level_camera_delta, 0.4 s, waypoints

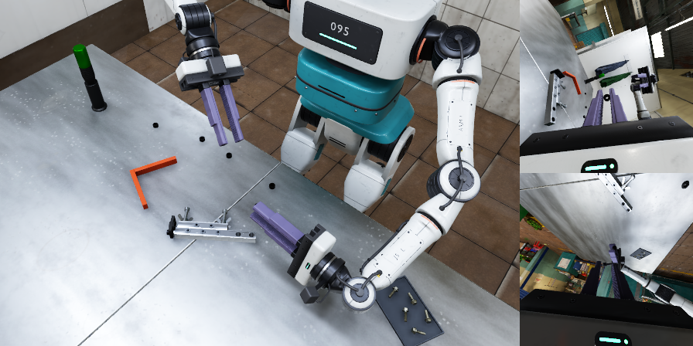R -56 657 653, 30 60 -75, 85 19 49, 26. L 4 774 547, -73 -11 67, 22 -97 9, 16. Base. Camera 1723, 1 76 65, 100 -1 0

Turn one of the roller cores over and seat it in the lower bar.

R499522475494538477500 L466469501550497487494 B500500500
